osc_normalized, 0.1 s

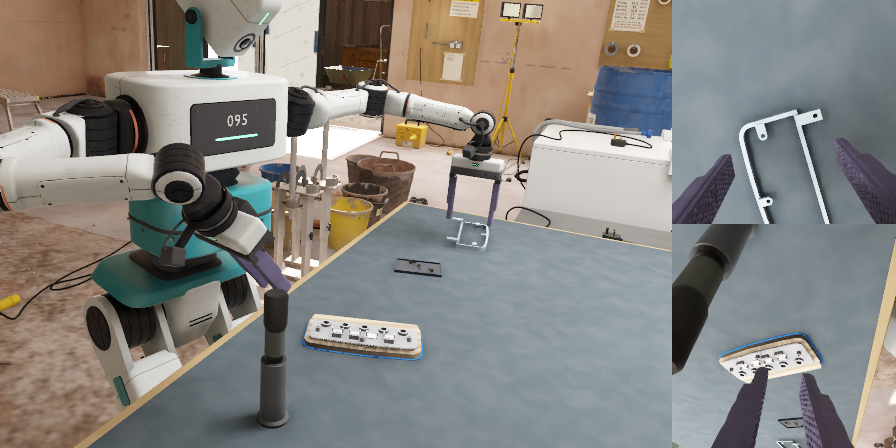R 396 -133 173, 0 64 -77, -100 0 0, 32. L 298 690 81, 0 -1 -100, -95 -30 0, 99. Base. Camera 1008 -716 566, -61 72 -33, 75 66 6

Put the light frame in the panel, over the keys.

[0.000, 0.000, 0.000, 0.000, 0.000, 0.000, 0.50, -0.028, 0.113, -0.026, 0.001, 0.005, 0.060, -0.55, 0.000, 0.000, 0.000]
